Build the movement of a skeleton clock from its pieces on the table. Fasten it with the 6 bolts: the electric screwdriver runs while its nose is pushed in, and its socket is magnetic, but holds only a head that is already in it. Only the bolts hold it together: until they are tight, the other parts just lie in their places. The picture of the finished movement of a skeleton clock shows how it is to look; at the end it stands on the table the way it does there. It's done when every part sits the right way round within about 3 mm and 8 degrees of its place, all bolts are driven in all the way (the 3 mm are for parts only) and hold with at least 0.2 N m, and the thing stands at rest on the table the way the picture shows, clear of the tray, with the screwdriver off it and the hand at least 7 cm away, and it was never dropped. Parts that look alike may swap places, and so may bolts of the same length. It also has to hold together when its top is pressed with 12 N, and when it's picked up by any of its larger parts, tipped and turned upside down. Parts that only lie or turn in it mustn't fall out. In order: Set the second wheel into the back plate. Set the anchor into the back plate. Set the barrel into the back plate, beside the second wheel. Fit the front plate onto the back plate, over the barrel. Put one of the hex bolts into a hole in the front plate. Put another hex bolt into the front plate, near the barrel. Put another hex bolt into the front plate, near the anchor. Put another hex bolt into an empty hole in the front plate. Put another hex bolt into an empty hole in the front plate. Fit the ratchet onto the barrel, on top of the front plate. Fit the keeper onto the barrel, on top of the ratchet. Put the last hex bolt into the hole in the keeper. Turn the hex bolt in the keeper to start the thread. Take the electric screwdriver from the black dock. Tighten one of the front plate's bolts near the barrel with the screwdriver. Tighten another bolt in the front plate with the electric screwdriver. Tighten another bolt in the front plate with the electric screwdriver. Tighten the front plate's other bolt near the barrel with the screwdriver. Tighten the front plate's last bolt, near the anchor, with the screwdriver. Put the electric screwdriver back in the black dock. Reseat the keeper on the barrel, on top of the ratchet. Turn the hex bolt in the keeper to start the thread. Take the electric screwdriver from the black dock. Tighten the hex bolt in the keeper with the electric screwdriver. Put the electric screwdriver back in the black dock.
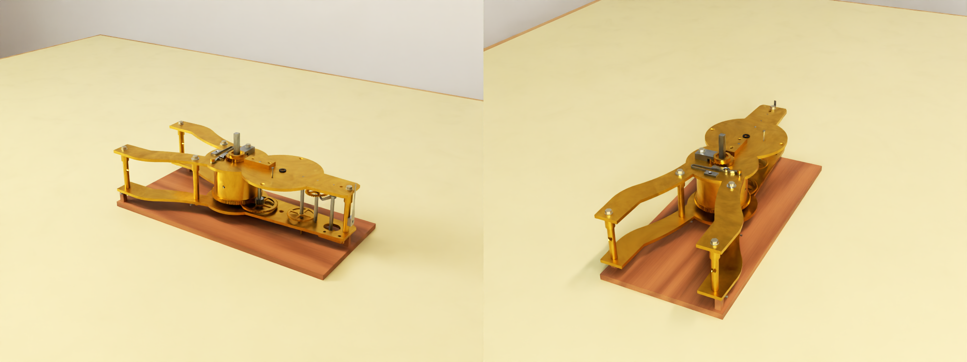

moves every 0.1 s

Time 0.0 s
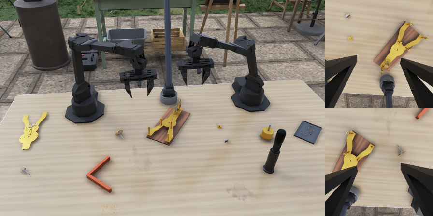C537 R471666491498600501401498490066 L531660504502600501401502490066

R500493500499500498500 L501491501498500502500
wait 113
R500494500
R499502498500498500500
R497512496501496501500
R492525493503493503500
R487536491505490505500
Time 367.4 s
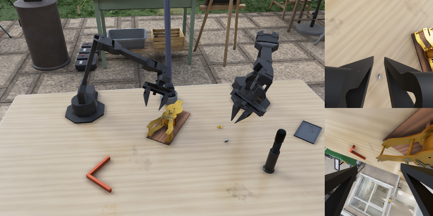C537 R485699513479553418594534498066 L572678462457589486432478570016

L573490504506471498500
L573492507506471498503
L573494509506470498500
L573496511506469497495
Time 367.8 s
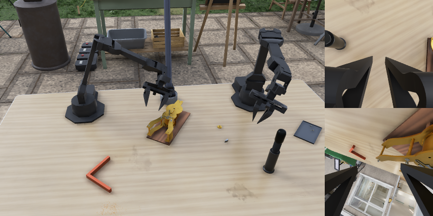C537 R485699513479553418594534498066 L594679463465592483413475543019

L572498513506468497500
L572499516507467497500
L571499518507467498500
L570500520507466498500
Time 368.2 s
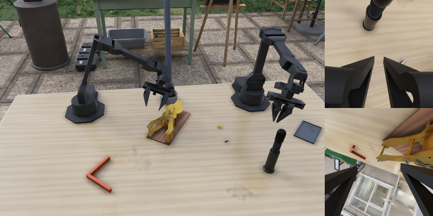C537 R485699513479553418594534498066 L617682468474595482403475507014

L569502523506465498500
L568504525506465497500
L567506526506465497500
L566510527507464498500
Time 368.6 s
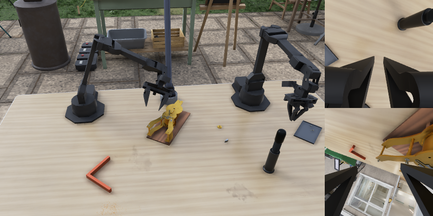C537 R485699513479553418594534498066 L636686474482597483407478472014

L565515529508464498500
L563518530508464498500
L561520532508464498500
L560523533508464498500
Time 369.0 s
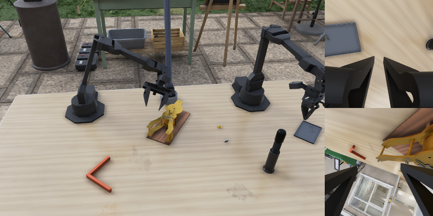C537 R485699513479553418594534498066 L658692484490599489428485432014

L559525534508465498500
L557529534508466498500
L554534534507467499500
L548539531506470499500
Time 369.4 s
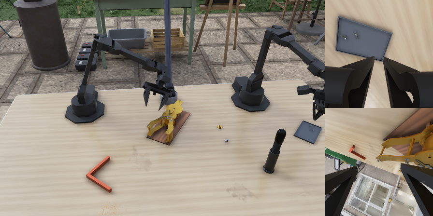C537 R485699513479553418594534498066 L675702495494600495459493409014

L541544528505474499500
L531545522504480499500
L520544514503487499500
L512537507
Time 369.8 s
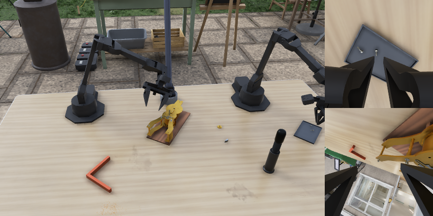C537 R485699513479553418594534498066 L686717503495600500482499402014

L506527502
L504517501
L503508500
hold
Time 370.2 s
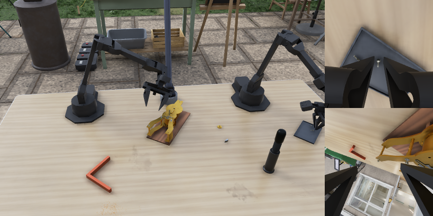C537 R485699513479553418594534498066 L687724503495600500484500401014

hold
hold
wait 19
L502501500
L501504500
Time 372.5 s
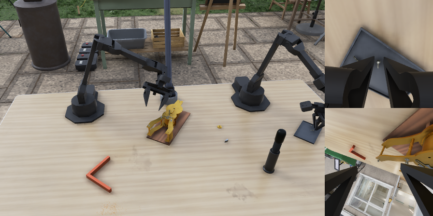C537 R485699513479553418594534498066 L687725503495600500484500401014

L501506500
L501505500
L502504500
L502502500499499499500
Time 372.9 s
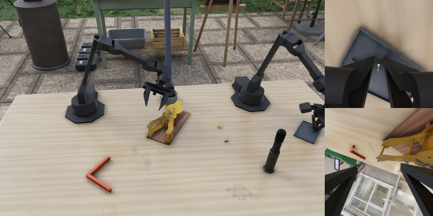C537 R485699513479553418594534498066 L687727503495600501484500401014

L502501500
L502500500
hold
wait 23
L503497499
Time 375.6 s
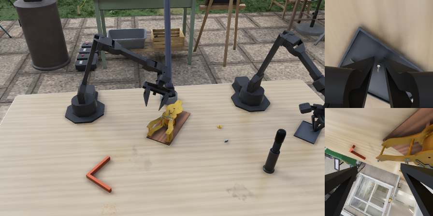C537 R485699513479553418594534498066 L687728503496600500484500401014

L504493498498500498500
L504491497
L504491497497500497486
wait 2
L504491498498500498500
